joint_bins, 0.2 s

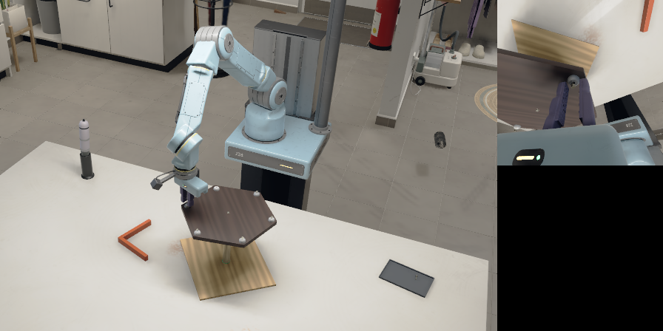R joints 18 44 20 92 -33 55 -162, 618 -50 221, 0 0 -100, -39 -92 0, 18. Torso joints 589. Base. Camera 1850 564 1266, -79 -27 -56, -36 93 6

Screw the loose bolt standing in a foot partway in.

127 129 128 127 128 129 129 64 128 128 128 128
